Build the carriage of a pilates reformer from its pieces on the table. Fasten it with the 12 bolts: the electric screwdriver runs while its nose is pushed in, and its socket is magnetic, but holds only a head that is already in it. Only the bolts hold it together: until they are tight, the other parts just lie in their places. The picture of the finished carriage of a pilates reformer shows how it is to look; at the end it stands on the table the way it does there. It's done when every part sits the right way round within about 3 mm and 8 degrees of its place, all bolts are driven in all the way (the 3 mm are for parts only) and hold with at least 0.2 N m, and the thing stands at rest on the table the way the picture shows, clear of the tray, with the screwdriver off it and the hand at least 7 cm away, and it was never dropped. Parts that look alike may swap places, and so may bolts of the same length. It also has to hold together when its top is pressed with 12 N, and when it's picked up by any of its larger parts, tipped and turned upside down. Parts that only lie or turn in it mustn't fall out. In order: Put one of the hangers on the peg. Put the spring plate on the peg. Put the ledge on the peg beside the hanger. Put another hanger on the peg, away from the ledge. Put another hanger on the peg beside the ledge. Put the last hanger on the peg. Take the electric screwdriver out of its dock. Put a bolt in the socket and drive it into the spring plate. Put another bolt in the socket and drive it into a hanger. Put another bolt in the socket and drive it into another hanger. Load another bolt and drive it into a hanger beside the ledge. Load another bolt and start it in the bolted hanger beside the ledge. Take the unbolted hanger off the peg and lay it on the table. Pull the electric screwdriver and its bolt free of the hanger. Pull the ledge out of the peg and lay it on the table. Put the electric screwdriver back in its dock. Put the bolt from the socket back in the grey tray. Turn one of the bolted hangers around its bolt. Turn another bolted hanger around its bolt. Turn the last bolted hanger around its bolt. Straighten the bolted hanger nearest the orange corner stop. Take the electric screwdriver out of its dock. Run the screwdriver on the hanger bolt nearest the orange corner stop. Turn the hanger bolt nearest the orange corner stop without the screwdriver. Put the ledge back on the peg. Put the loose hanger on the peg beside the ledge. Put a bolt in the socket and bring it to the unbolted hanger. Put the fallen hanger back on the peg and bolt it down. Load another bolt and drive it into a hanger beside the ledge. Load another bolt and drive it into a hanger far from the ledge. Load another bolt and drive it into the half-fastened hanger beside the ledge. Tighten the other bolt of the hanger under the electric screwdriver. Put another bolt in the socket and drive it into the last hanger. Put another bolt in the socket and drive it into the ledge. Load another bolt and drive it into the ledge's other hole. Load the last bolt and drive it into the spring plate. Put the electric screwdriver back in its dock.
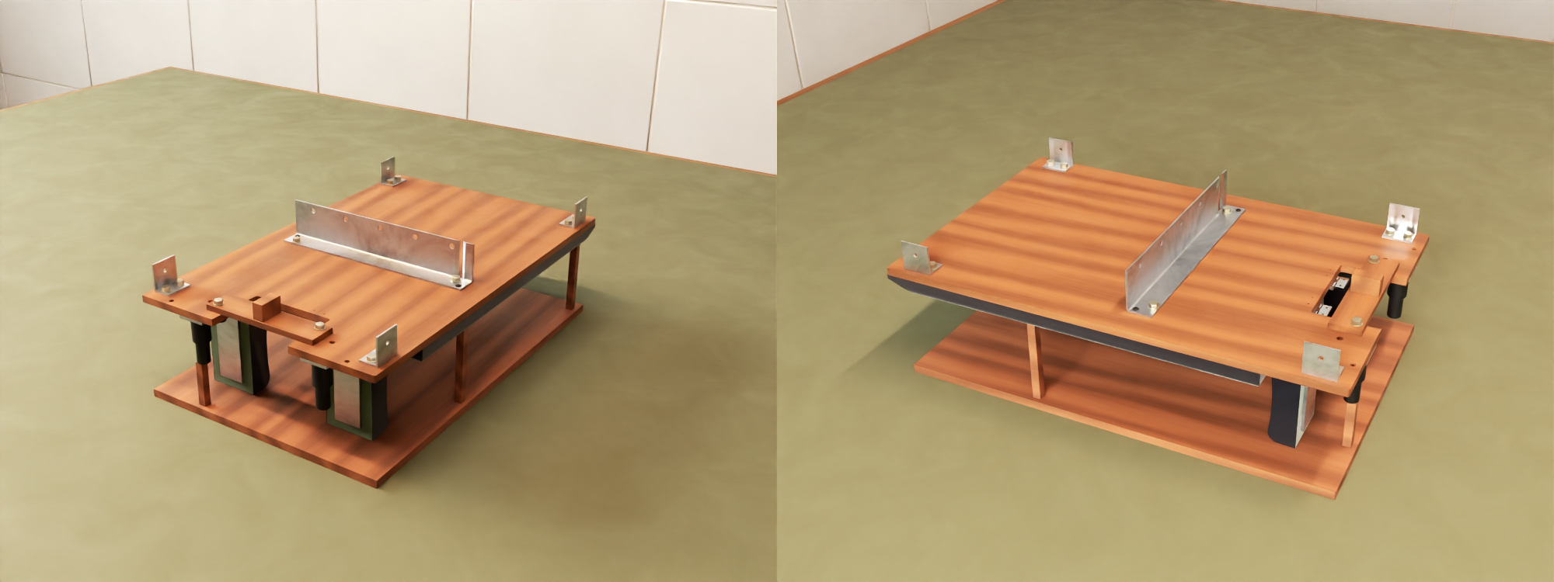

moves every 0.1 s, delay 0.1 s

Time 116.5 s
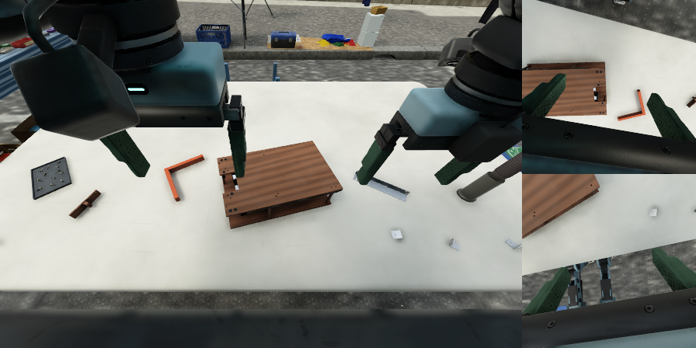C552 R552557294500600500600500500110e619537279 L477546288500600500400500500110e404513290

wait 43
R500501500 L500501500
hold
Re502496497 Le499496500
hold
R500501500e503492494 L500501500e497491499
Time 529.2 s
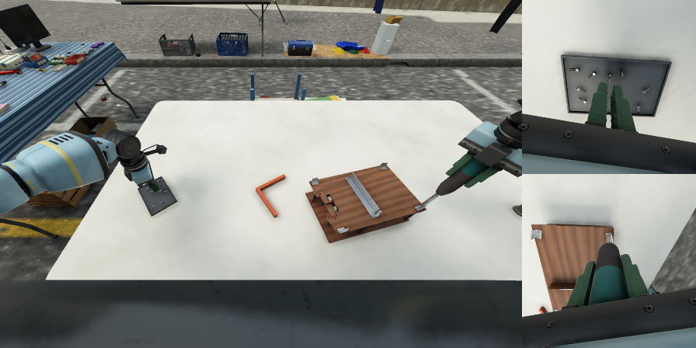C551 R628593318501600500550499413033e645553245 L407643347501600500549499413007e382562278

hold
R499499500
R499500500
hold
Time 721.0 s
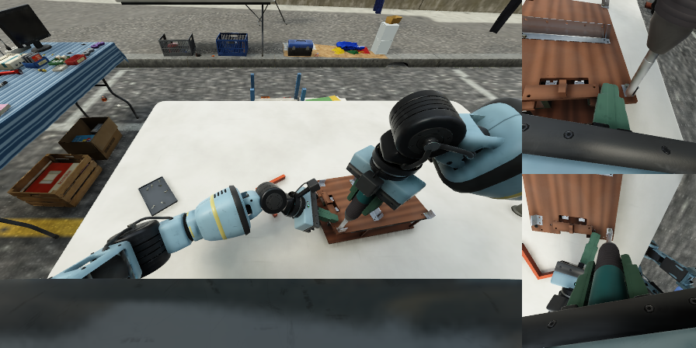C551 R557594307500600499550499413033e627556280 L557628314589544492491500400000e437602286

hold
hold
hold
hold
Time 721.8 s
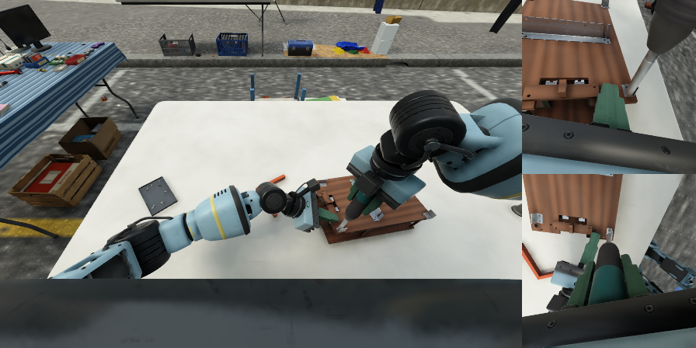C551 R557594307500600499550499413033e627556280 L557628314589544492491500400000e437602286

hold
R500492501
R500494501 L498511498
R499496501 L498509498
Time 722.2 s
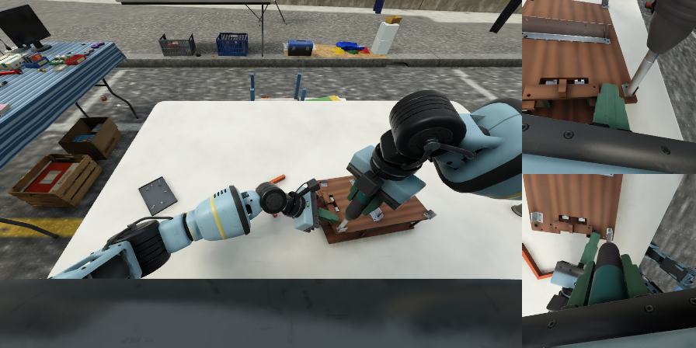C551 R557594307500600499550499413033e627556280 L557628314589544492491500400000e437602286

R499498501 L498506498
R500500500 L499504499
R501500500 L499501499
R501501500 L500498499
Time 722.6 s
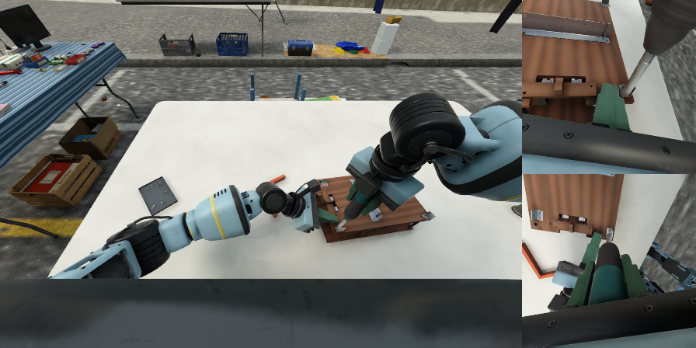C551 R557595307499600500550500413033e627556279 L556629313588546492491500400000e437602286

L500496500
L500496500
hold
L500499500
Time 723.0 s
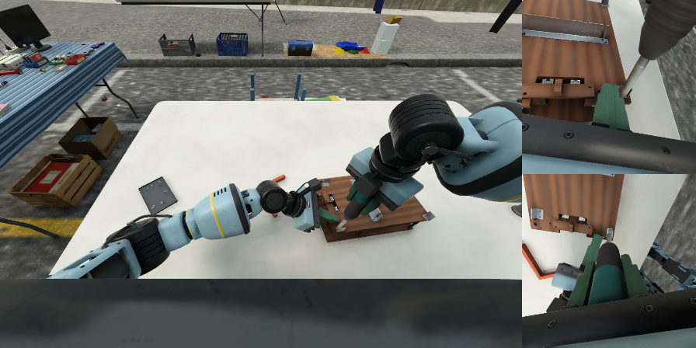C551 R557596307500600500550500413033e627557280 L556628313588547492491500400000e437601287

hold
R500499499
hold
hold
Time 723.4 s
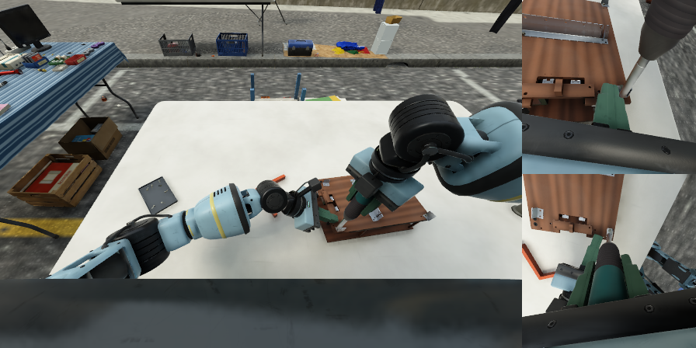C551 R557596307500600500550500413033e627557279 L556628313588547492491500400000e437601287

hold
hold
hold
hold
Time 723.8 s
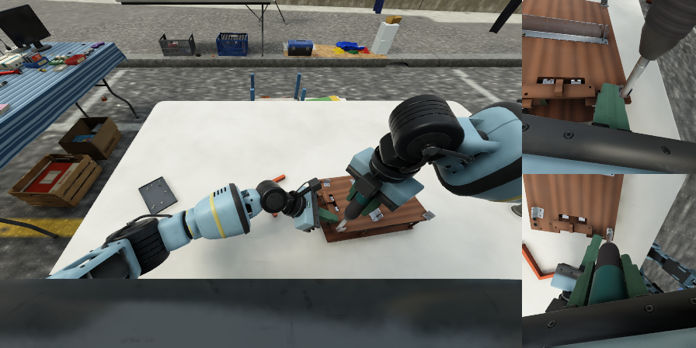C551 R557596307500600500550500413033e627557280 L556628313588547492491500400000e437601287

hold
hold
hold
hold
